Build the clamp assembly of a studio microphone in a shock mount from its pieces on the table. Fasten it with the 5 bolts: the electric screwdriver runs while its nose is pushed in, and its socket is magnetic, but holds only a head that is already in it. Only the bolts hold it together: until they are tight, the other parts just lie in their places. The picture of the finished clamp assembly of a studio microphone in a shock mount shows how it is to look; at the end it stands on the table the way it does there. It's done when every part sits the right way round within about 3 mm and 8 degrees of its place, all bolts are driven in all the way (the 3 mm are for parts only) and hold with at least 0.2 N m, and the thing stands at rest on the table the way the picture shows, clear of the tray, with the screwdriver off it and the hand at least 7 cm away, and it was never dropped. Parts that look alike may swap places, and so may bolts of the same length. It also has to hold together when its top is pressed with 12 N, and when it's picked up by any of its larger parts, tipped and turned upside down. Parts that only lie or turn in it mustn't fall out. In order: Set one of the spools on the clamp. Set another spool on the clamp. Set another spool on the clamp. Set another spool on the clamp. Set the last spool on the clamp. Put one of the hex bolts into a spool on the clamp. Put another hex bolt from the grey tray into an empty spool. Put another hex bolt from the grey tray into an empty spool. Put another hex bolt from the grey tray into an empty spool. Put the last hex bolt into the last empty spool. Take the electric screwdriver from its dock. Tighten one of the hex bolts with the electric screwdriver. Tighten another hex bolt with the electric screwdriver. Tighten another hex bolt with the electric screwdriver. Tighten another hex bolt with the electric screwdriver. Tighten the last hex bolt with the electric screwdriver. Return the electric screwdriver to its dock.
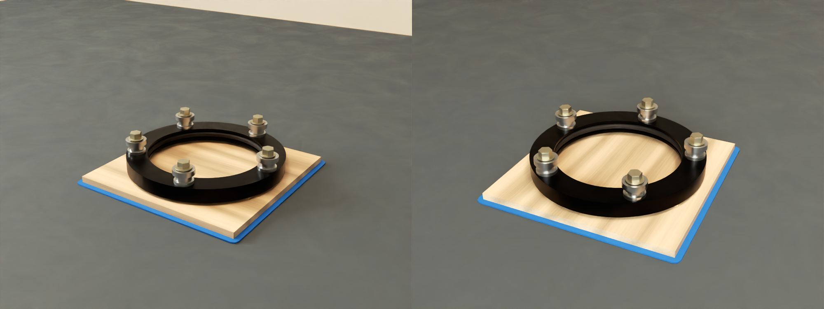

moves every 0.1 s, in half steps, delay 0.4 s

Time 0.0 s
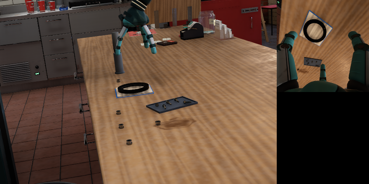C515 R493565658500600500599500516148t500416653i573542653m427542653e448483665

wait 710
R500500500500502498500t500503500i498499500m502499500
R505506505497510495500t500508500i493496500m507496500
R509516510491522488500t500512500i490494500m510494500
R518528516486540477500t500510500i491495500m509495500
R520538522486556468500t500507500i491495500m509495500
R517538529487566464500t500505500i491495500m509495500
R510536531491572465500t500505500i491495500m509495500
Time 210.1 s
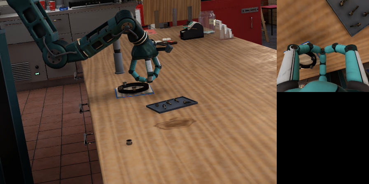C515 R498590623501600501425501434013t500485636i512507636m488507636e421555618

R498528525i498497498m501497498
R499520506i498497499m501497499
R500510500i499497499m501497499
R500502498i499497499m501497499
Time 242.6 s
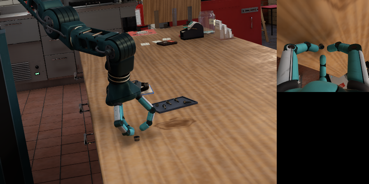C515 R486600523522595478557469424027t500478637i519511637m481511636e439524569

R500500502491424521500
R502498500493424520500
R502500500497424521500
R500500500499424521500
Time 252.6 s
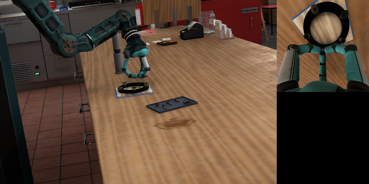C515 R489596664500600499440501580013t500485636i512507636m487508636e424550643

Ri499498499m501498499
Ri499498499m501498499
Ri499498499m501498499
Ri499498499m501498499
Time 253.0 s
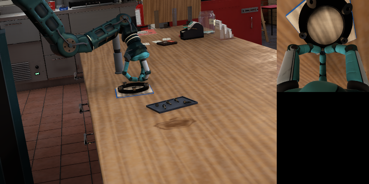C515 R489599665500600500439500579013t500485636i512507636m487508636e424550643

Ri499498499m501498499
Ri499498499m501498499
Ri499498499m501498499
Ri499498499m501498499
Ri499498499m501498499
Ri499498499m501498499
Ri499498499m501498499
Ri499498499m501498499
Ri499498499m501498499
Ri499498499m501498499
Ri499498500m501498499
Ri499498500m501498499
Ri499498499m501498499
Ri499497499m501498499
Ri499497499m501498499
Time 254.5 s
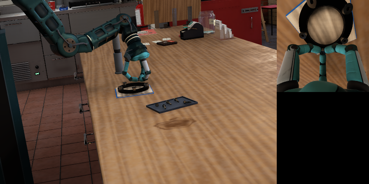C515 R489599665500600500439500579013t500485636i512507636m487508636e424550642

Ri499498499m501498499
Ri499498499m501498499
Ri499498499m501498499
Ri499498499m501498499
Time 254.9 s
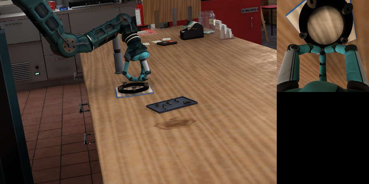C515 R489599665500600500439500579013t500485636i512507636m487508636e424550642

Ri499497498m501498499
Ri499497498m501498499
Ri499498499m501498499
Ri499498499m501498499
Ri499498499m501498499
Ri499498499m501498499
R500502500i499498499m501498499
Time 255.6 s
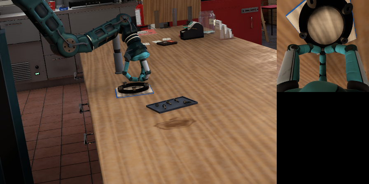C515 R489599665500600500439500579013t500485636i512507636m487508636e424550642

R500506500i499498499m501498499
R500508498i499498499m501498499
R500510498i499498499m501497499
R500508498t500501499i499498499m501498499
Rt500501500i500499500m500499500
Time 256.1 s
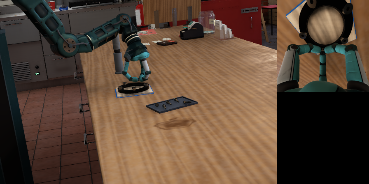C515 R489599665500600500439500579013t500485636i512507636m487508636e424550642

R498502500t500499500i501500500m499500500
Rt500498500i501501500m499501500
R500500500t500497500i502501500m498501500
Rt500497500i503502500m497501500
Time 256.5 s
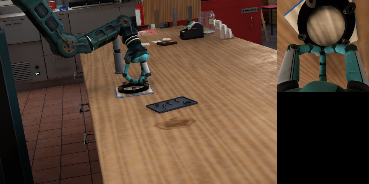C515 R489601665500600500439500579013t500485636i512507636m487508636e424551642

Rt500495500i505503500m496502500
hold
hold
Rt500499501i502501501
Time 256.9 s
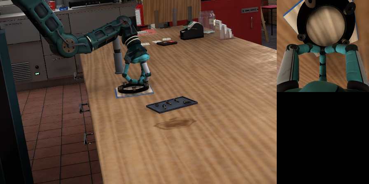C515 R489601665500600500439500579016t500483636i513508636m485508636e424551642

hold
hold
hold
Rm499500500
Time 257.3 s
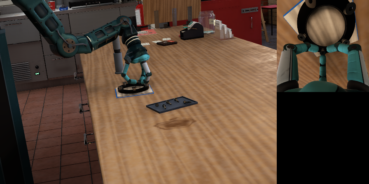C515 R489601665500600500439500579025t500479636i518510636m482510636e424551642

hold
hold
hold
hold
Rt500499500
hold
hold
hold
Ri501501500
hold
hold
hold
hold
hold
Rt500500501
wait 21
Rt500500499
hold
hold
Rt500500501
hold
Ri500500501
hold
hold
hold
hold
hold
Ri499500500
hold
hold
hold
hold
Rt500499500
hold
hold
hold
hold
hold
hold
hold
hold
Rt500501500
hold
hold
hold
hold
hold
Ri501500500
hold
hold
Rt500499500
hold
hold
hold
hold
hold
hold
hold
hold
hold
hold
hold
hold
hold
hold
Rt500500501
hold
Ri500500501
hold
hold
hold
Ri500500499
hold
hold
hold
Ri500500501
hold
hold
Rt500500499
hold
hold
R500498500
R500488500t500500501
R502478493500504500500i499500499
R507472469500512500500t500502499i496498498m503498498
R512472439500522500500t500505497i493496496m506496496
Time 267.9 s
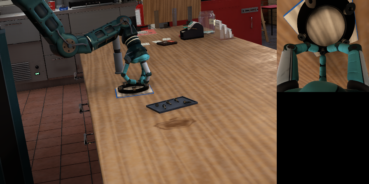C515 R489601665500600500439500579027t500478636i519511636m481511636e424551642

R514480416500532500500t500508495i489494493m511494493
R518486405500536500500t500508496i490494493m511494494
R519490401500538500500t500509495i489493492m512493493
R519494403498538500500t500505499i494497498m506497498
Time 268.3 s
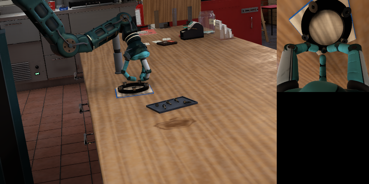C515 R490597662500600500443500582025t500479636i518510636m482511636e425551641

R517496403498538500500t500495506i507504508m493504507
R518498399498538500500i507504507
R519504401500538500500
R519508401500538500500t500498501
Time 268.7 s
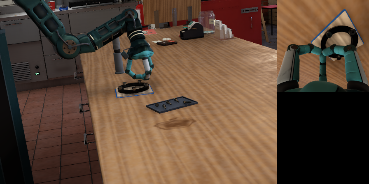C515 R494593642500600501466499594002t500489631i507504629m493504630e428551635

R519510403498538500500
R517512403498538500500
R515512410498534499500
R512512425500528498500
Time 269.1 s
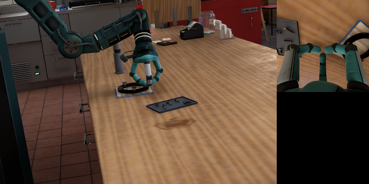C515 R498593620500600501495499600014t500484636i513507636m487508636e433549627

R507516455500518500500
R503518481498508500500
R501512496
hold
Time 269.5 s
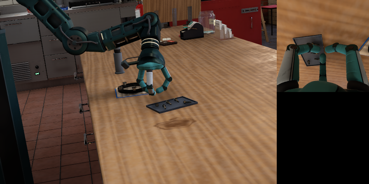C515 R502596598500600500523500597016t500484636i514508637m486508636e440544618

hold
hold
hold
hold
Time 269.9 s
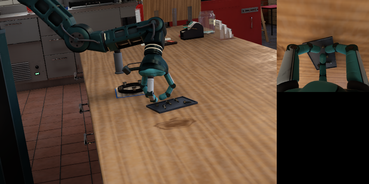C515 R503599592500600500531500595016t500484636i514508637m486508636e443542615

hold
hold
hold
hold
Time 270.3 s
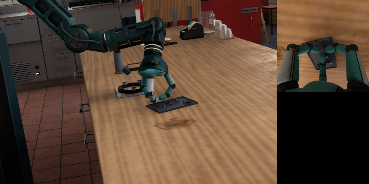C515 R503599592500600500531500595016t500484636i514508637m486508636e443542615

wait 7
R500506500500498500500
R500516502
R499524502500498500500
R500526500
R500522500
R500512500
hold
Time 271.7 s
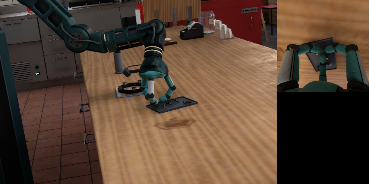C515 R503602592500600500530500595016t500484636i514508637m486508636e443543615

hold
Rt500504500i498499500m503498500
Rt500505500i496498500m504498500
Rt500505500m504498500
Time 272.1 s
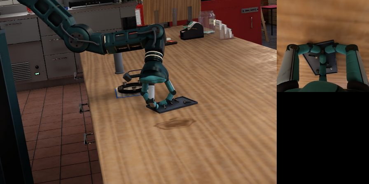C515 R503605592500600500530500596016t500484636i513508636m486508636e443542615

Rt500504500i496498500m504498500
Rt500499500i499500500m501500500
Rt500501499i497499498m503499498
hold
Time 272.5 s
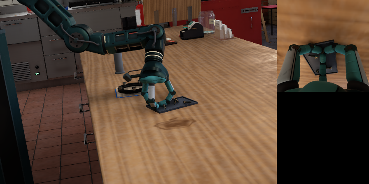C515 R503605592500600500530500595009t500488636i511506636m489507636e443543615

Rt500503498i497498498
R500504500t500502499
hold
hold
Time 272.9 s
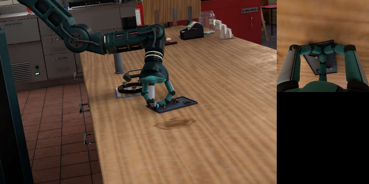C515 R503605592500600500530500595007t500488636i510506636m490506636e443543615

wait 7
Ri498498499
hold
hold
hold
Rm502498499
Rt500502499i498498499
Ri498498499
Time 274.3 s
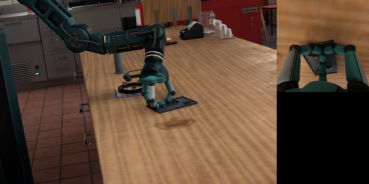C515 R503605592500600500530500596007t500489636i510506636m490506636e443542615

Ri498498499
Ri498498499
Ri498498499
Ri498498499
Ri498498499
Ri498498499
Ri498498499
Ri498498499
Ri498498499
Ri498498499
Ri498498499
Ri498498499
Ri498498499
Ri498498499
Ri498498499
Ri498498499
Ri498498499
Ri498498499
Ri498498499
Ri498498499
Ri498498499
R500502500i498497499
R500492500500498500500i498497498m502498498
R498484500497492497500i498497498m502498498
R496482501487474489500i498497498m502498498
R494484501477454481500i498497498m502498498
R493488504470442479500i498497499m502498499
R493492504466438479500i498497499m502498499
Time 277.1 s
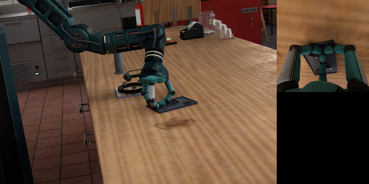C515 R503605592500600500529500596006t500489636i510506636m490506636e443543615

R493494504461438483500t500503498i498497498m502498499
R492496502457440486500i498497498m502498498
R495496503456442488500i498497498m502498498
R495496503452444491500i498497498m502498498
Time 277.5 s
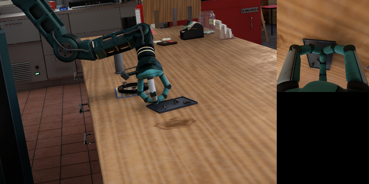C515 R503601592514598487500513599006t500489636i510506636m490506636e429552619

R493498504455452493500i498497498m502498499
R492504502462462495500i498497498m502498499
R494512501479478497500i498497498m502498499
R494518501494492499500i498497498m502498498
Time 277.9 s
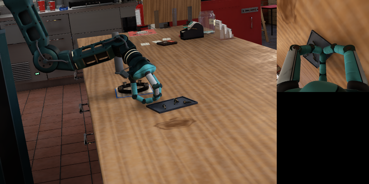C515 R502600592532590471464540584006t500489636i510506636m490506636e409559621

R496514501i498497498m502498498
R496510501i498497498m502498498
R495506503500500498500i498497498m502498499
R493504504i499497498m501498499
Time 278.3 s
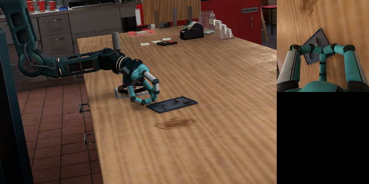C515 R501600593548577457443564552006t500489636i510506636m490506636e397560621

R492500502i499498498m501498499
R493498504i499498499m501498499
R493498506i499498499m501498499
R493498506i499498499m501498499
